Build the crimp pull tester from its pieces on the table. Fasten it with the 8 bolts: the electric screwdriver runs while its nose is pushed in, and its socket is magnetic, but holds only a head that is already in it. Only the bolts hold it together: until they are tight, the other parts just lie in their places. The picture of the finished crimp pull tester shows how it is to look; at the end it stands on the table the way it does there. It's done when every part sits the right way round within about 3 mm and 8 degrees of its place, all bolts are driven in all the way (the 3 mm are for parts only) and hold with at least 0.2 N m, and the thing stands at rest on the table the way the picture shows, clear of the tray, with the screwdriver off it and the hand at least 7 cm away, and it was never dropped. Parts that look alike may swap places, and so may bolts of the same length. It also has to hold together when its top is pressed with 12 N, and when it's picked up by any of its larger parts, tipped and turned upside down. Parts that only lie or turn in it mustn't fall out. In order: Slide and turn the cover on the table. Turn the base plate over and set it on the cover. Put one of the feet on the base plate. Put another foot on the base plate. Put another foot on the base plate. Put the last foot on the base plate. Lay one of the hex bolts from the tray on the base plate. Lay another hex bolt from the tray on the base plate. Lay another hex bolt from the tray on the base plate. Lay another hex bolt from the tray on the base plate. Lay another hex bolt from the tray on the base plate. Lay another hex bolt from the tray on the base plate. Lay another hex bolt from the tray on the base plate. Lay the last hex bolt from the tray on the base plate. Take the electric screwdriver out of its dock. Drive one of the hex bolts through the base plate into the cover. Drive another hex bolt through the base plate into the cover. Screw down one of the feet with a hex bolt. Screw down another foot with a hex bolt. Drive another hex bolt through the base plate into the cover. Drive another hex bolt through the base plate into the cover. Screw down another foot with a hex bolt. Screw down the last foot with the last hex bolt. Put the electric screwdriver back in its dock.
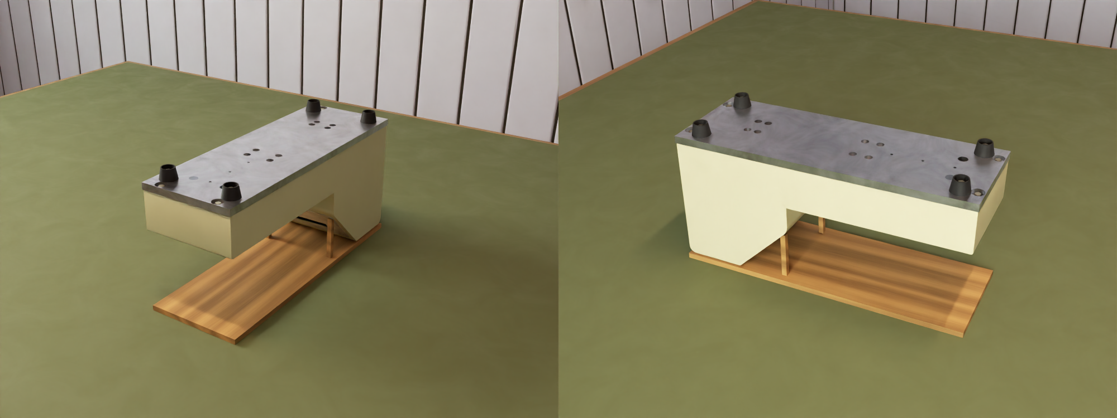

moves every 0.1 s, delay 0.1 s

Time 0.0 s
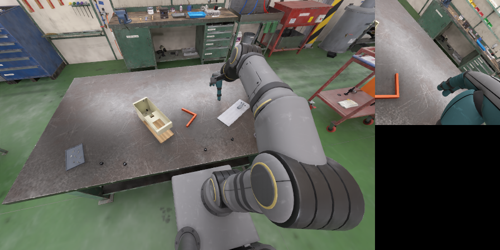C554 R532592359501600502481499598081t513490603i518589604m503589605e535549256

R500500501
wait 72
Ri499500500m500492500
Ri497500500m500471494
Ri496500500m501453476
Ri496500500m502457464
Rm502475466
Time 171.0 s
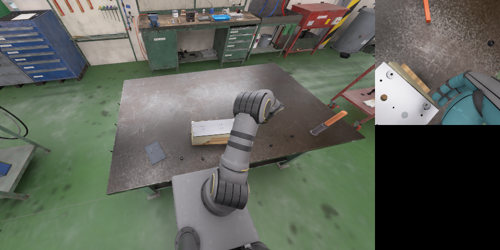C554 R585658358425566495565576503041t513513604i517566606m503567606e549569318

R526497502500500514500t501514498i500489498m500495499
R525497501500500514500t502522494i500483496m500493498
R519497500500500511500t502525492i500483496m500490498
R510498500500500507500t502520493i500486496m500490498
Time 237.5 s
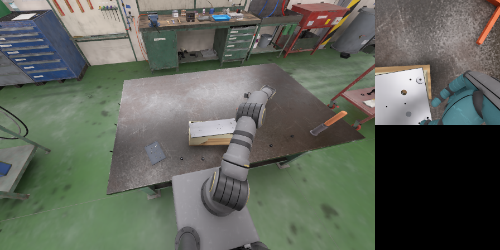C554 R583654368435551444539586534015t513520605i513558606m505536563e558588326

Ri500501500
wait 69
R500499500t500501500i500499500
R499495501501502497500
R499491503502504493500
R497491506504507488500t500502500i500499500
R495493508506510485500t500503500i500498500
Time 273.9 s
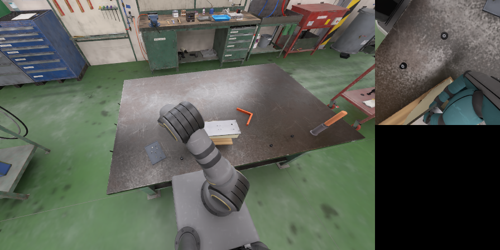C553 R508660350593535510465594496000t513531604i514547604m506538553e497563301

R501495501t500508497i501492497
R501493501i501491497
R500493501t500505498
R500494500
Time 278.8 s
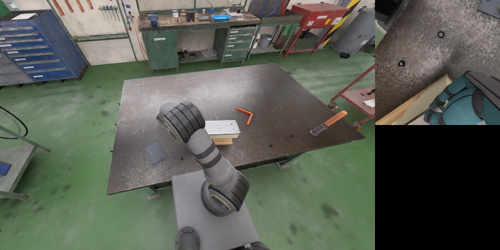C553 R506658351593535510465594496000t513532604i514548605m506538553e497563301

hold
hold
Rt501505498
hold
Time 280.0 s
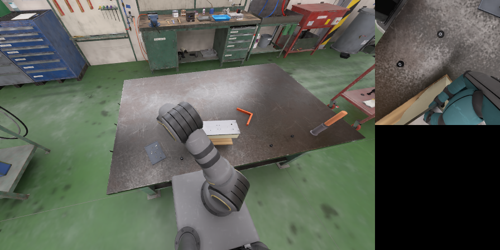C553 R506659352593535510465594496000t514531604i514547605m506538553e496564301

Ri501490496
hold
Ri501491496
Rt501507498
R501501500t501505499i501494498
Rt500501500i500498500
Rt500499500i500501500
Rt500499500i500502500
R501500501t500501500i500500499
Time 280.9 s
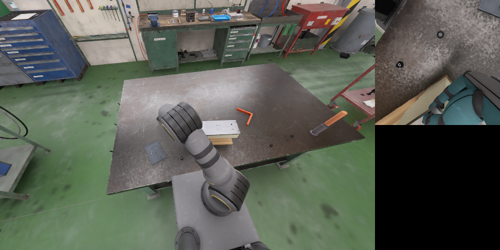C553 R506660352593535510465594496002t513528604i514547605m506538553e496564302

R499500501t500501500i500501500
R497499500t501498499i500503500
R492498499t500492500i499509501m500500502
R486496499t499490500i499509501m500499505
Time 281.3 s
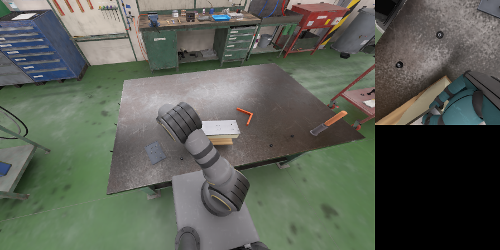C553 R506660352593535510465594496004t514527604i514549604m506538553e496564302

R479491498t499493500m500499504
R476488498t500497500i500504500m500499506
R482489498i500502500m500501503
R490493499m499501503
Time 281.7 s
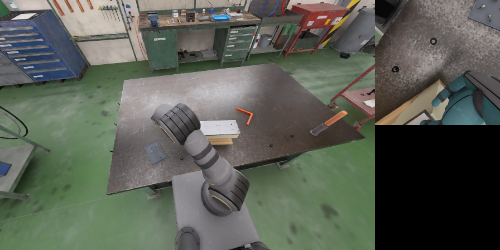C553 R498657351593535510465593496015t513519604i513558605m506537559e494565300

Rm500500502
R500499500m500500502
hold
Rm500500501
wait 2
Rm500500501
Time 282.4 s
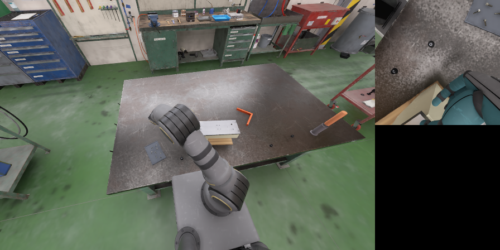C553 R497656351593535510465594496016t513519604i513558605m506537562e494565300

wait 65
R501497500i500499500
R501487500500500502500t500501500i499500500
R502478500500500506500t500502500i500499500
R505478500499501512500t500504499i500496499m500500499
R507484499499501518500t500507499i501492498m500500497
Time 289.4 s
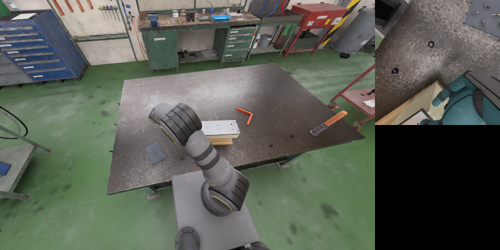C553 R497652350592539510462592496014t513521604i513558605m506537562e498561298

R509492498499502522500t500509498i501490497
R509496498499502523500t500505499i501495499m500500497
R510498498498502524500t501505499i501495499m500500497
R510499498498502524500t500501500i500499500
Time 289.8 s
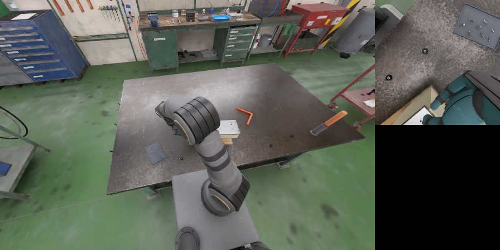C553 R499650350582557508444582496003t513528603i514549603m506537559e506555296

R510499498498502524500t500504500i500497500m500500497
R510500498499502524500t500501500i500500501
R510500498499501524500t500504499i500497499m500500498
R510500498499501524500t500501500i500498500m500500498
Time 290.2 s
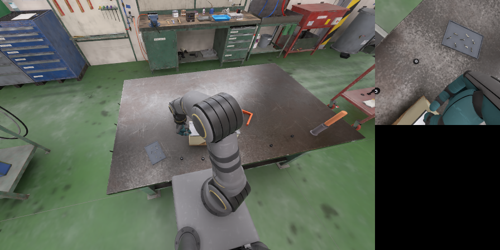C553 R502651349561579505421562496000t513531603i514547604m506537556e518549294

R510500498499502524500t500504499i500496499m500500498
R510500498498502524500t500500501i500500501m500500498
R511501498498502524500t500503499i500497499m500501498
R511501498499501524500t500501500i500499500
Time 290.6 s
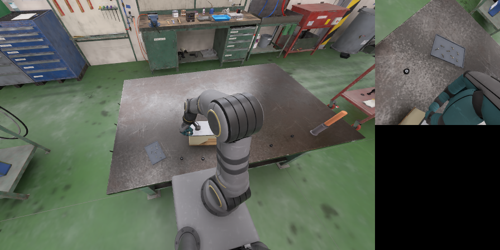C553 R504651348541591503409541497000t514533602i514545603m506537554e523548292

R511502499499501524500t500504499i501496499
R510503499499501523500t500501500i500499500
R509506500499502522500t500503499i500496499
R508511500499502519500t500504499i500496499
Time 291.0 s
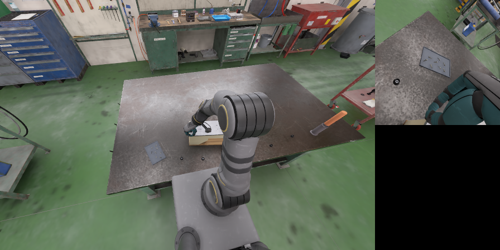C553 R507653347513599501401513498000t513534602i514544603m506538552e529548295

R505516502500501513500
R502519502t500505499i501495498
R500514502
hold
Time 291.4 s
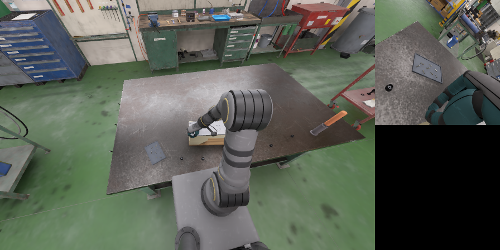C553 R508657347498600501400498499000t513534603i514543604m506538552e531550300

Ri501495498
Rt501505498
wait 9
R500500501
R500500503
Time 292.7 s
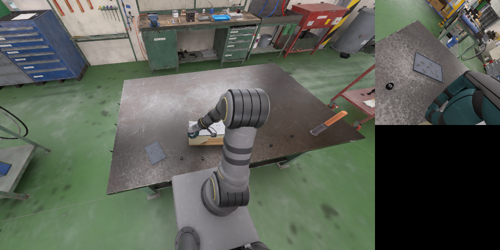C553 R507659347498600501400498499000t513535603i515543603m506538552e531551301

R500500506
R501500508
R501500508
R501500509
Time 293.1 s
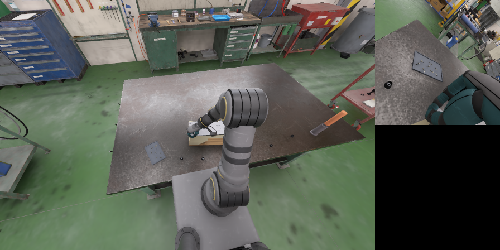C553 R507659349498600501400498499000t514535603i515543603m506538552e531552302

R501499509
hold
R501499505
R500500503
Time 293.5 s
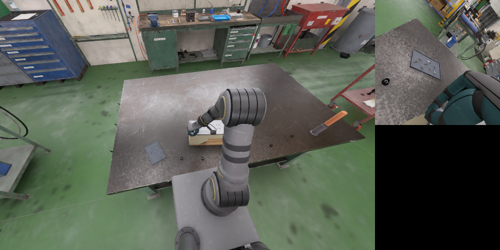C553 R508659351498600501400498499000t514535603i515543603m506538552e531552304

R500497503
R500497503
hold
R501501503
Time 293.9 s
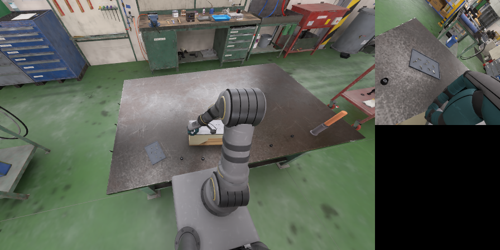C553 R508658352498600501400498499000t514535603i515543603m506538552e531553304

hold
hold
R500499502t499504499
hold
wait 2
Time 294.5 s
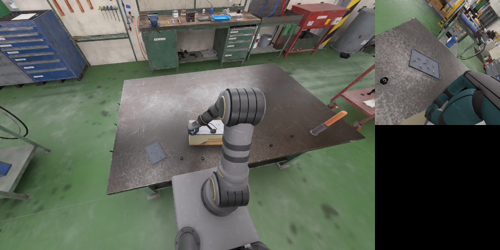C553 R508658353498600501400498499000t515536603i515542603m506538552e531553304

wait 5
R501498499
R501496496
R501491493
R500487493
R500500500
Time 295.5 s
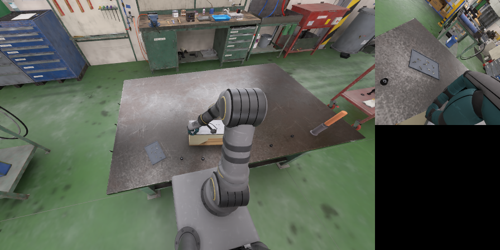C553 R508657351498600501400498499000t514536602i515542603m506538552e531551301

hold
hold
R501502502
hold
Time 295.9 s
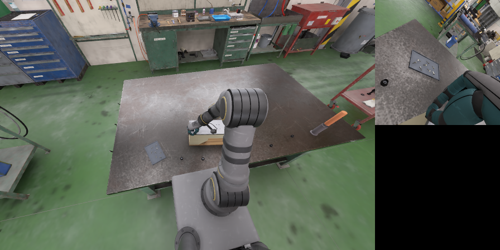C553 R508657352498600501400498499000t514536602i515542603m506538552e531552302

hold
R500495499
R499488497
R499486496
hold
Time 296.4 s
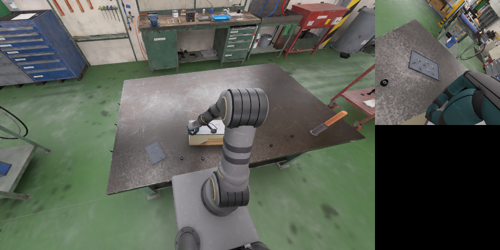C553 R508655351498600501400498499000t514536602i515542603m506538552e531551300

R500495499
hold
hold
hold
